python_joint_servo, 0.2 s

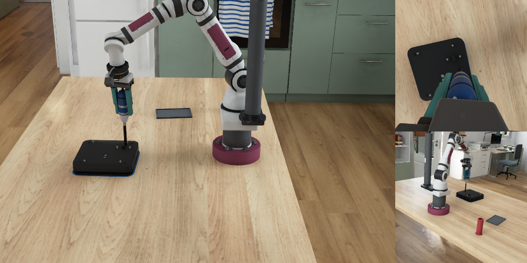R joints -16 26 94 -32 79 107, 383 73 195, -6 -17 -98, -94 33 1, 34. Camera 144 1802 893, 0 -91 -41, -100 0 1
arm.servo_j([-0.282, 0.448, 1.644, -0.555, 1.375, 1.868])
arm.gripper.move(0.034)

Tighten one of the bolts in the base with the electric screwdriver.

arm.servo_j([-0.376, 0.506, 1.569, -0.542, 1.399, 1.946])
arm.gripper.move(0.000)
